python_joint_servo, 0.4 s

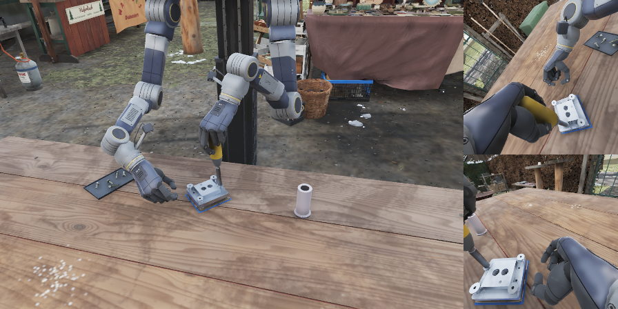R joints 12 32 -24 53 65 -65 -24, 541 -19 56, -33 58 -74, 87 50 0, 11, tips 18 28 107, 18 66 108, 6 43 74, -10 40 66, -21 39 59. L joints 18 21 -35 110 18 -91 -5, 462 84 180, -2 2 -100, -87 49 3, 25, tips 16 -25 125, 22 -65 125, 6 -64 123, -10 -43 56, -21 -42 51. Torso joints 621. Base. Camera 1216 360 662, -81 -24 -54, -26 96 -4
right.servo_j([0.204, 0.558, -0.417, 0.928, 1.143, -1.137, -0.415])
right.gripper.move(0.011)
right.move_thumb(0.018, 0.028, 0.107)
right.move_index(0.018, 0.066, 0.108)
right.move_middle(0.006, 0.043, 0.074)
right.move_ring(-0.010, 0.040, 0.066)
right.move_little(-0.021, 0.039, 0.059)
left.servo_j([0.309, 0.375, -0.612, 1.916, 0.311, -1.593, -0.079])
left.gripper.move(0.025)
left.move_thumb(0.016, -0.025, 0.125)
left.move_index(0.022, -0.065, 0.125)
left.move_middle(0.006, -0.064, 0.123)
left.move_ring(-0.010, -0.043, 0.056)
left.move_little(-0.021, -0.042, 0.051)
torso.move(0.621)
base.move(0.000, 0.000, 0.000)

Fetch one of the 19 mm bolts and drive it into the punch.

right.servo_j([0.227, 0.540, -0.423, 0.990, 1.108, -1.152, -0.368])
right.gripper.move(0.009)
right.move_thumb(0.018, 0.031, 0.106)
right.move_index(0.018, 0.063, 0.107)
right.move_ring(-0.010, 0.040, 0.065)
left.servo_j([0.311, 0.365, -0.615, 1.909, 0.306, -1.585, -0.086])
left.gripper.move(0.009)
left.move_thumb(0.013, -0.055, 0.115)
left.move_index(0.021, -0.049, 0.119)
left.move_middle(0.005, -0.049, 0.115)
left.move_ring(-0.011, -0.043, 0.056)
